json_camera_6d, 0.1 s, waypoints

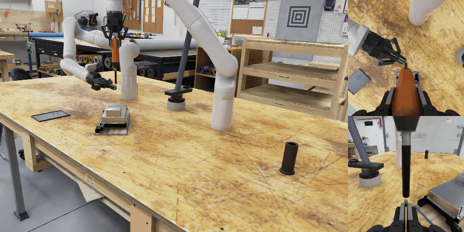R -326 -154 1489, 86 39 -33, -44 25 -86, 2. L -293 -365 1409, -5 95 31, 99 1 12, 32. Camera 1203, 5 -95 -31
{"right": {"position": [-0.326, -0.154, 1.489], "rotation": [0.253, -0.886, -0.389, -0.443, 0.251, -0.861], "gripper": 0.002}, "left": {"position": [-0.293, -0.365, 1.409], "rotation": [-0.110, -0.312, 0.944, 0.993, 0.013, 0.120], "gripper": 0.032}}

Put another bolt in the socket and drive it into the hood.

{"right": {"position": [-0.326, -0.155, 1.490], "rotation": [0.253, -0.886, -0.389, -0.443, 0.251, -0.861], "gripper": 0.000}, "left": {"position": [-0.293, -0.363, 1.410], "rotation": [-0.113, -0.316, 0.942, 0.992, 0.015, 0.124], "gripper": 0.000}}
